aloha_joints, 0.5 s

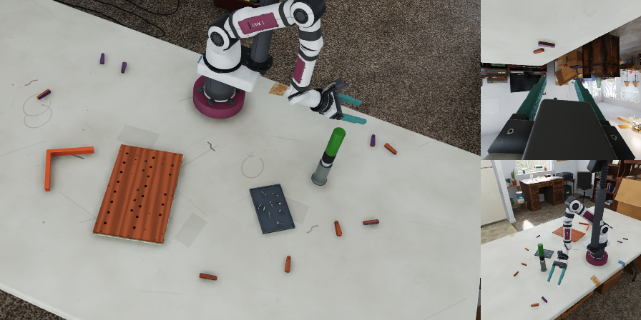R joints -77 42 136 113 77 -14, -58 442 112, -48 78 -41, -87 -48 11, 58. Camera 1062 356 1255, -56 -13 -82, -37 92 11
[-1.341, 0.740, 2.382, 1.977, 1.340, -0.239, 0.72]

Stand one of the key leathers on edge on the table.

[-1.604, 0.962, 2.157, 2.593, 1.243, -0.335, 0.72]
